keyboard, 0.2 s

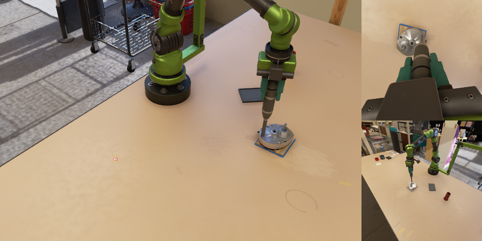R 254 642 836, 1 100 0, -98 1 18, 31. Camera 841, 0 66 75, 100 0 0

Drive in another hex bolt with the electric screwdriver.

> x31
